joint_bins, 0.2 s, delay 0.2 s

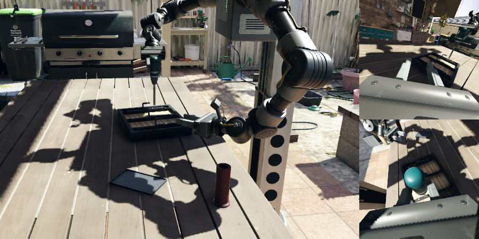R joints 66 44 -90 117 -37 2 -122, 414 -68 226, -6 77 -63, 100 8 1, 36. L joints -22 60 -55 103 45 31 -140, 312 323 131, 81 -58 -2, -58 -81 1, 40. Torso joints 839. Base. Camera 407 1458 543, -7 -94 -34, -100 7 2

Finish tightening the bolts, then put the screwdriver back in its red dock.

128 127 128 127 128 128 128 61 128 128 128 128 128 128 129 94 128 128 128 128
